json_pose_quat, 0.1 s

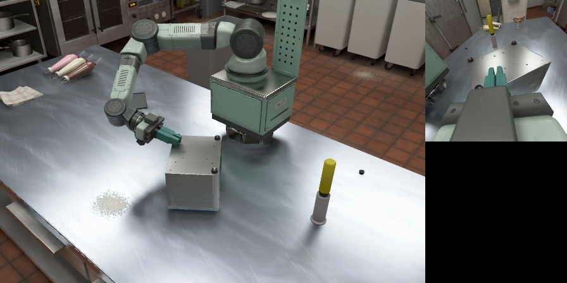R 413 10 172, -28 94 -21, 96 29 0, 6. Camera 1136 790 892, -62 -54 -57, -66 75 0
{"arm": {"position": [0.413, 0.010, 0.172], "rotation": [0.504, -0.465, -0.625, -0.374], "gripper": 0.006}}

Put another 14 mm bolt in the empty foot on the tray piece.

{"arm": {"position": [0.411, 0.011, 0.193], "rotation": [0.459, -0.487, -0.661, -0.338], "gripper": 0.000}}
